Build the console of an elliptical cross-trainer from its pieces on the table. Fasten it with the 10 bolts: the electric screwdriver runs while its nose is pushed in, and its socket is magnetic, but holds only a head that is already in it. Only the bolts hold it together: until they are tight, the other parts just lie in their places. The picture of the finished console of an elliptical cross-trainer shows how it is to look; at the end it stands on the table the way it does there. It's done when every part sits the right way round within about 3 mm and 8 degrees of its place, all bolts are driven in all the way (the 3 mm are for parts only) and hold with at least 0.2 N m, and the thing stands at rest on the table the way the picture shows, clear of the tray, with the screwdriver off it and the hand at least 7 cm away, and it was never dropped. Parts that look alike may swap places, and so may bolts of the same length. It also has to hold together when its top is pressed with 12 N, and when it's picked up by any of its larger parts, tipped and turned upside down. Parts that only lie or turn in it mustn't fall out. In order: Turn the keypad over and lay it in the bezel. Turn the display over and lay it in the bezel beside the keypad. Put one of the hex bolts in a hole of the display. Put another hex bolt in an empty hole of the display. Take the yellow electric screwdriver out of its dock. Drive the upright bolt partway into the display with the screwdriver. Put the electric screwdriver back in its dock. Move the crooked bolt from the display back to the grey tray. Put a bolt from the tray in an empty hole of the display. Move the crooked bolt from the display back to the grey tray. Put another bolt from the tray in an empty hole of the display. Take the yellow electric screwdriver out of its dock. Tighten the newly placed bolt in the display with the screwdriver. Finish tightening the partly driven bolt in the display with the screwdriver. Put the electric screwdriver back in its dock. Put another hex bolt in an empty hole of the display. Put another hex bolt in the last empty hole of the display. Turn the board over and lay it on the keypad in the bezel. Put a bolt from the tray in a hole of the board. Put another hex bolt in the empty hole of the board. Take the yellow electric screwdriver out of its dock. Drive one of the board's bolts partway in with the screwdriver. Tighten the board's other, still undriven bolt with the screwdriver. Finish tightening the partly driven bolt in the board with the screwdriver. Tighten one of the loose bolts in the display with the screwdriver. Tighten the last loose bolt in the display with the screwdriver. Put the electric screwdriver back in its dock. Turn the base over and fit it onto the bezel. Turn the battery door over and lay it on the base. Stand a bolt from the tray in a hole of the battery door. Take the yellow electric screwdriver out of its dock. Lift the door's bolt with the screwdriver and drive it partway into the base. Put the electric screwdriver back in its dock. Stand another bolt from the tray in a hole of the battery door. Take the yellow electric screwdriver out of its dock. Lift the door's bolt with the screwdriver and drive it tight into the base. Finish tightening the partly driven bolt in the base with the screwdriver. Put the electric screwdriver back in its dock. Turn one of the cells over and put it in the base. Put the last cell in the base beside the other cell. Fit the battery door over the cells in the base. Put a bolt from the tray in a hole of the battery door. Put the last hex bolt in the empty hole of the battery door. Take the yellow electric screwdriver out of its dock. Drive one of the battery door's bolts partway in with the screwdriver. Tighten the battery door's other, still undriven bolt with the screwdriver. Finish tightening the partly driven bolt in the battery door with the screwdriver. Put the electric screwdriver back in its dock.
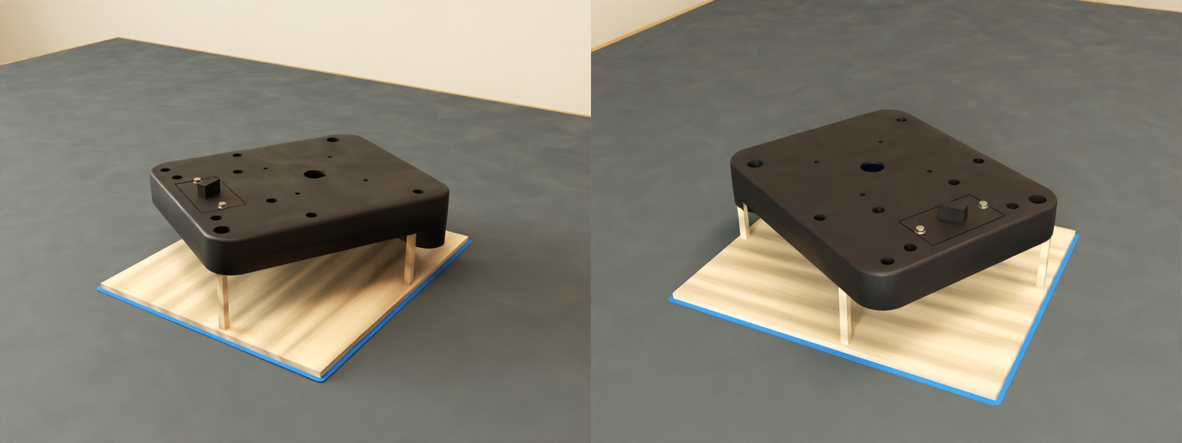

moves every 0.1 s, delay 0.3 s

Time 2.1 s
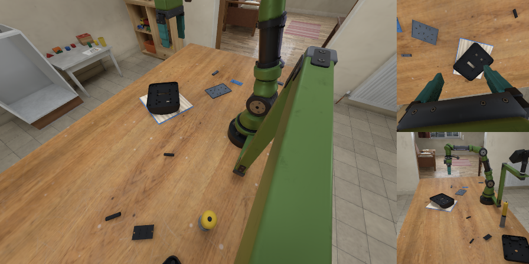C554 R473552401500600500451500413094e536503355

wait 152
R501501501
R505506507
R511512514500501500496
R518520521501502501500
R522525527501502501493
R523527530501502501500
R523529532501502501495
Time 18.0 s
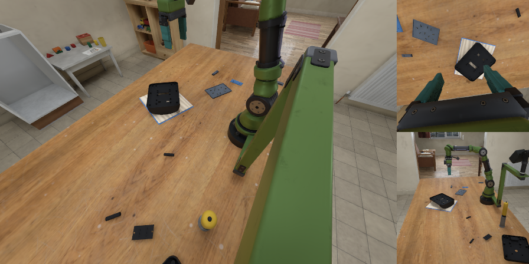C554 R476555404500600500450500413094e537503356

R524531532501502501500
R526531532501502501497
R527530532501502501500
R527530533501503501497
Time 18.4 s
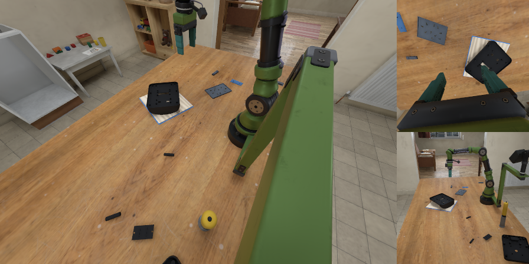C554 R485567417498600501448500415083e538503358

R524529532
R522529531501502501500
R522528531501502501500
R524528531501502501496
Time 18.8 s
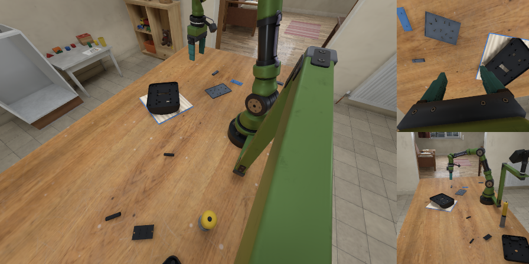C554 R498582433496600502444500417077e537506367

R525528532501503501500
R525528534501503501500
R524528533501502501500
R524528532502502501500
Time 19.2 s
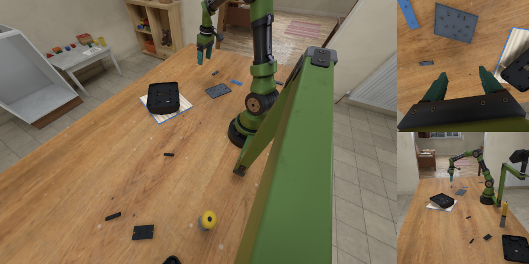C554 R508595447495600503442500419073e536511378

R524528532502502501500
R524528532501502501500
R522525530501502501500
R518520527501502501500
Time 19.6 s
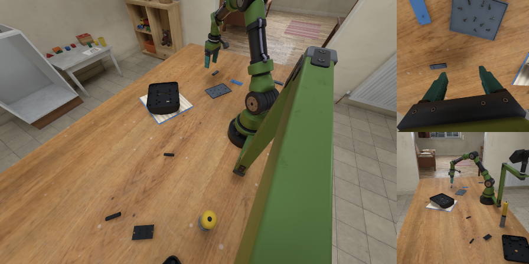C554 R518606460494600505439500421073e536517387

R513515521
R509511514
R506508509501501500500
R504506506
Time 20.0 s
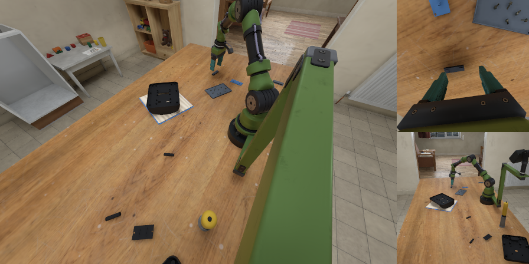C554 R528617473492600506437500422073e539527399

R503504503
R502502502
R501501502
hold
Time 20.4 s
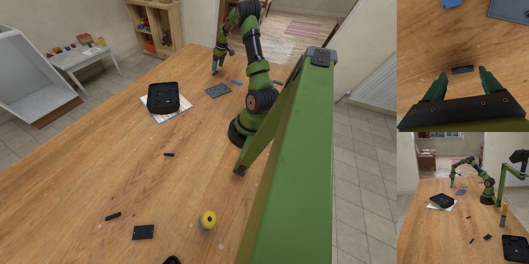C554 R531621477492599506436500423073e540532403

hold
hold
hold
hold
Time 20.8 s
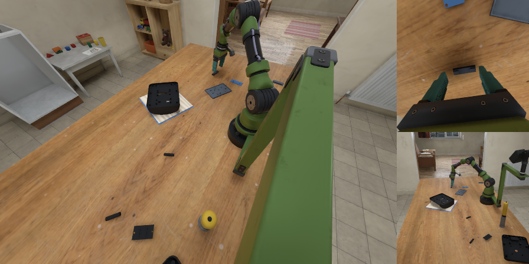C554 R531622478492599507436500423073e541532404

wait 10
R500505499
R499513499
R499516499
R499515499
R499512499
R499509499
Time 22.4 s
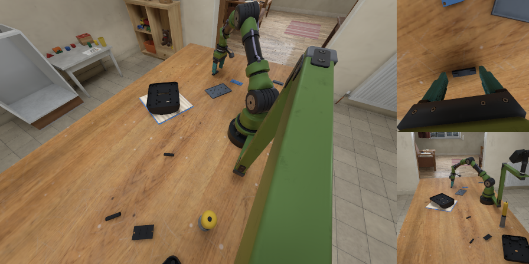C554 R531625478492599507436500423073e541533404

R500506500
R500504501
hold
hold
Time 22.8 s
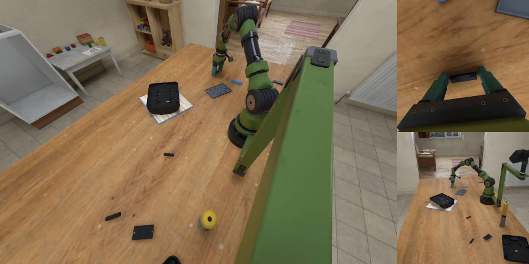C554 R531630478492599507436500423073e540535406

R500500500500500501494
hold
R500500500500500500500
hold
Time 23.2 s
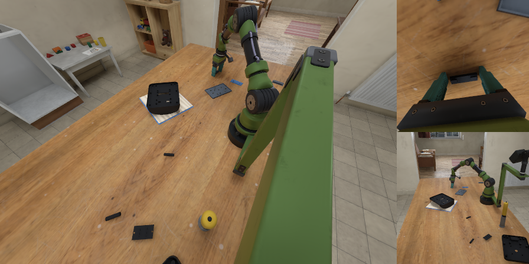C554 R531631478492599507436500423073e540536406

R500500500500500500494
hold
R500500500500500500494
hold
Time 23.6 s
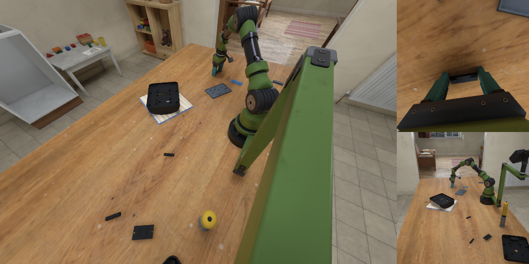C554 R531631478492599507436500423063e540536406

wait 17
R500498499
R501491498500499498500
R501484498499497495500
R501483496498494491500
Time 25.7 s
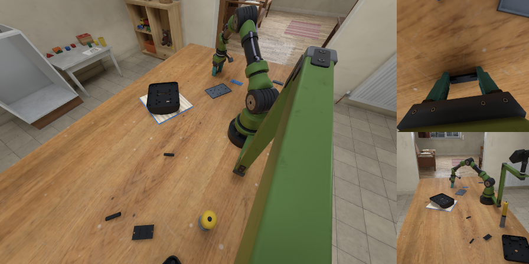C554 R531631478492599507436500423063e540536406

R502487494498492486500
R501491494497491485500
R501493494497491485500
R502494494497490484500
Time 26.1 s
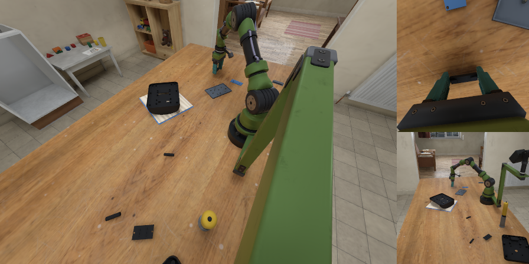C554 R531625476501600505442505419063e538534404

R501495495497490484500
R500496495497491485500
R501496495498491485500
R501495496498490484500
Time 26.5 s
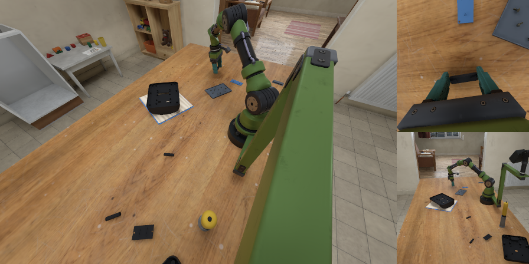C554 R532622474525597503456513411063e530534402

R500496495497490484500
R500497495497491485500
R500498495497491485500
R500499495497490484500
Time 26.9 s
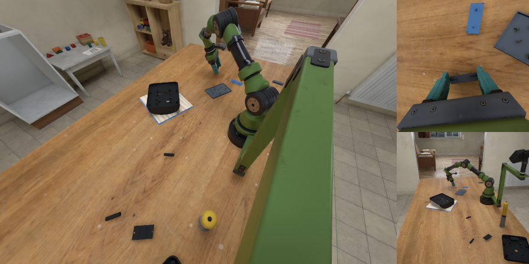C554 R532620471546589504474518405063e522537399

R501499496498490484500
R501500495497491485500
R500500495497491485500
R499501496497490485500
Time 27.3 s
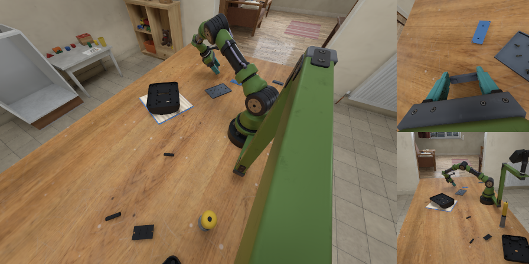C554 R532619469565576509492518402063e514541397

R499501497498490484500
R499502496498491484500
R499502496497491485500
R499503496497491485500
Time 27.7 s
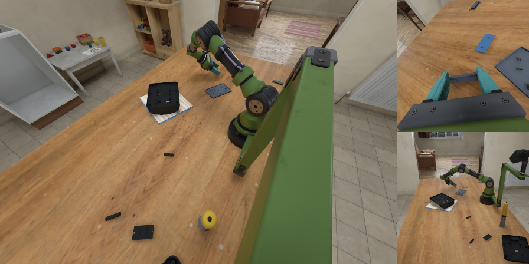C554 R532619467578560517511514402063e506545393

R499506496498491485500
R497510497498492488500
R498512498498494491500
R500511499499497495500
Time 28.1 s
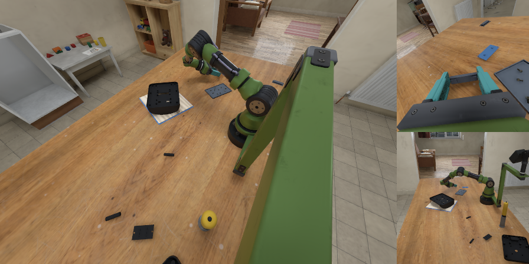C554 R531620466587541527527506404063e499551389

R500508499
R500506500
R500505500
hold
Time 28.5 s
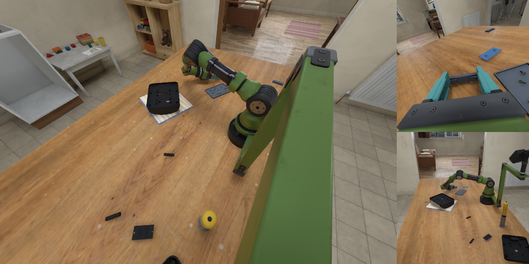C554 R531625465589531533534500406063e495558387

hold
hold
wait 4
R500500500500500500514
R500500500500500500511
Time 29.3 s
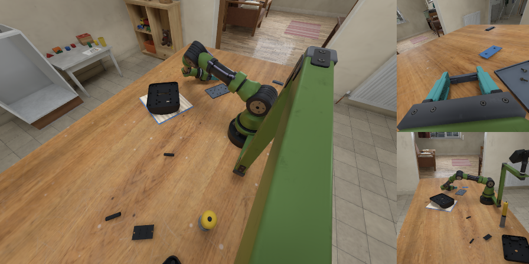C554 R531626465589531532534500406063e495559388

hold
hold
hold
hold
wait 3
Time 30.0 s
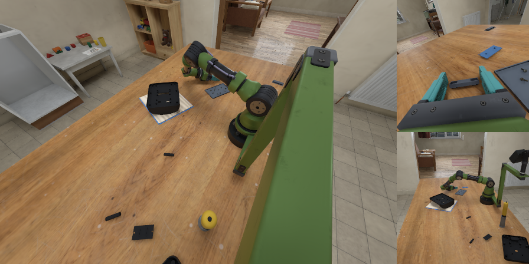C554 R531627465589531532534500406074e495559388

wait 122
R499498500
R499494500
R499489499501501501497
R500486498502504503507
R501486498503507506490
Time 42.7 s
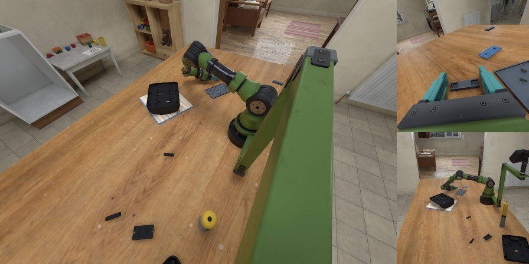C554 R531626465589531532534500406074e495559388

R501489499504510510500
R501493499505512512490
R501495499505513511500
R500496498505513511489
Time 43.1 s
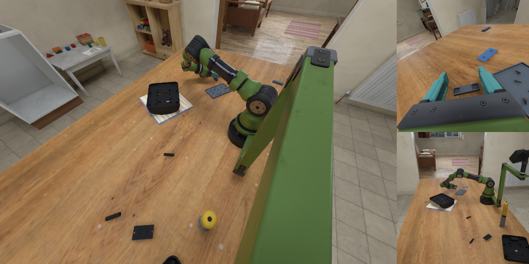C554 R531620464589536527527506404071e496554387

R500497498506512512500
R500498499506512512495
R500499499505513512500
R499499498505513512495
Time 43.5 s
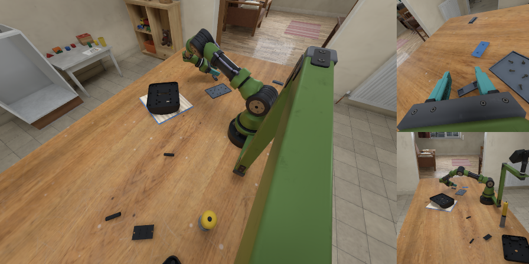C554 R531618463585551513506516402056e501550391

R499499499506512511500
R499501499506512511495
R498501499505513512500
R498501499505513512495
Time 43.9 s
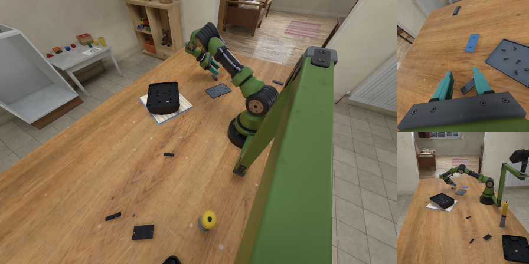C554 R531617463576565503483524404046e506547394

R498501499505512512500
R498502499506512512496
R499502500506513511500
R498502500505513511500
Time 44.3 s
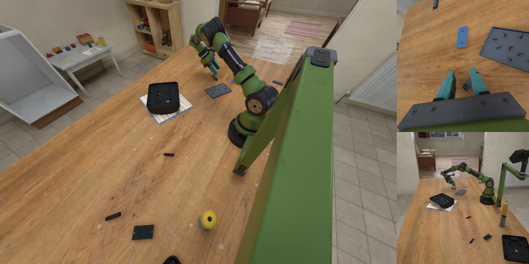C554 R530618462563577495461526412036e511543396

R498503500505512512500
R498503500506512512500
R497504500506513512500
R497504500505513512503
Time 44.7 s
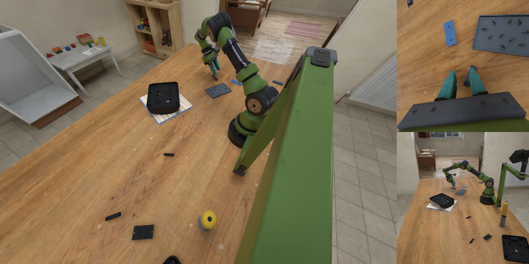C554 R529619462547588491440525424032e516539397

R498504500505512512500
R498505501506512512500
R497506501506512512495
R498507501505512511500
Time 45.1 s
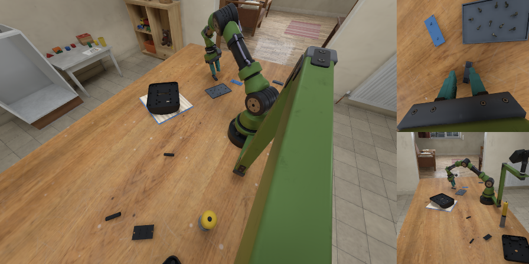C554 R528620462529595491423518439032e521534397

R498506501505511510500
R499505501504510509505
R499504501503507507500
R499503501502505505500
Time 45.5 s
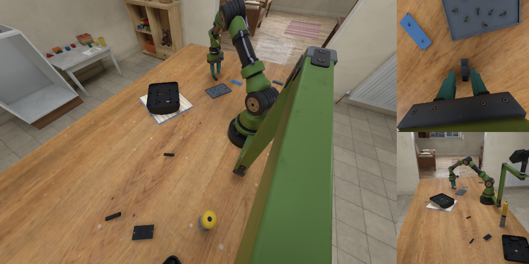C554 R527623463511599496411508456035e526530396

R499502500501503503500
R500501500501502502500
hold
hold
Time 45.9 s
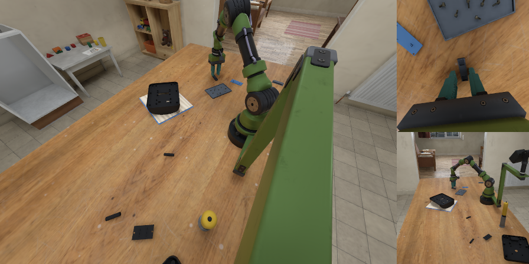C554 R526625463501600500406501465030e529528396

hold
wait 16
R500505500
R501510500
R501511500
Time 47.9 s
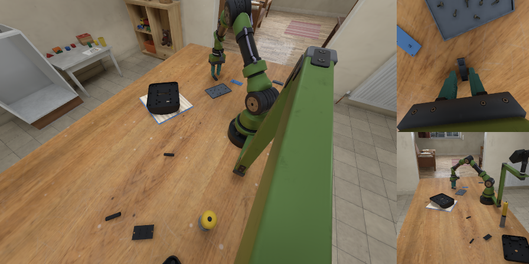C554 R526625463500600500406500466030e530528396

R500510500
R500507500
R500505500
hold
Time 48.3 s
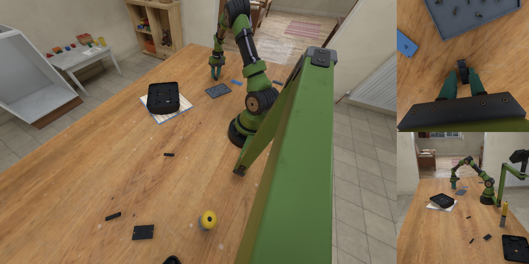C554 R527629463500600500406500466030e530529397

hold
R500500500500500500470
hold
hold
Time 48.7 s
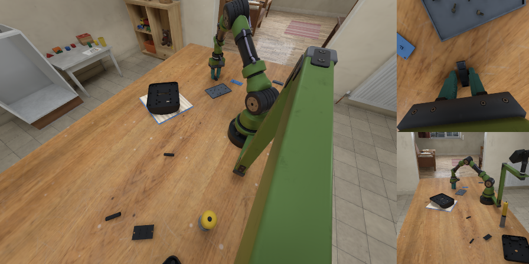C554 R527630463500600500406500466030e530530398

hold
hold
hold
hold
hold
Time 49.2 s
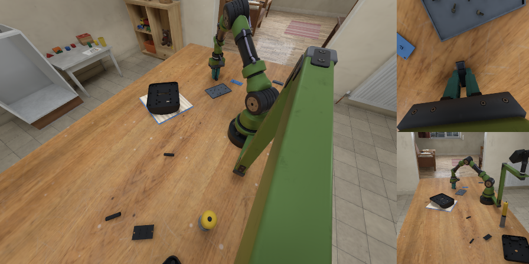C554 R527630463500600500406500466017e530530398

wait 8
R500498500
R498490498500499500500
R494481493500496500500
R484478483501491499500
R475479474501487499500
R468481468501484500500
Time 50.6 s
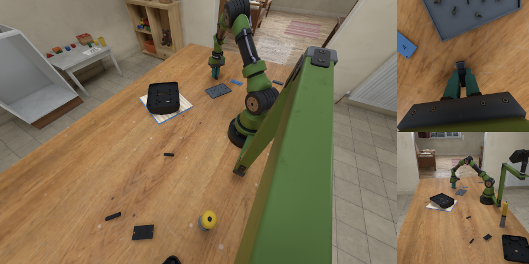C554 R526627463500600500406500465017e530529397

R466484465501483500500
R465488465502482500500
R467490467502482500500
R468491467501483500500
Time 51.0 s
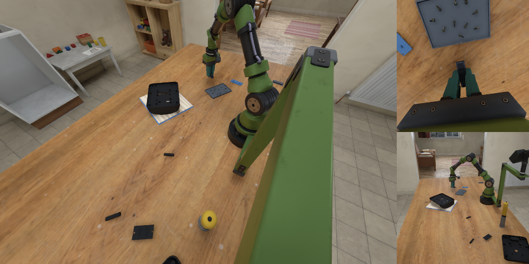C554 R514619451500600503416501446017e528520387

R467491467501483499500
R467491468501482499500
R467491469501482500500
R467492467502483500500
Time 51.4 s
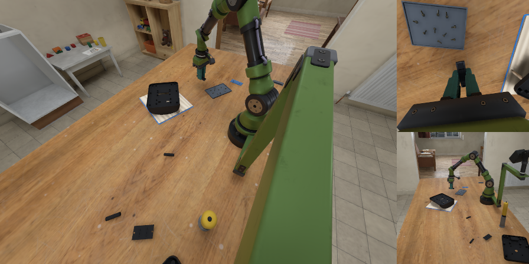C554 R500614436499600505433503426017e527513375

R466493464502483500500
R465494464501482500500
R465495465501482500500
R464498465502483500500
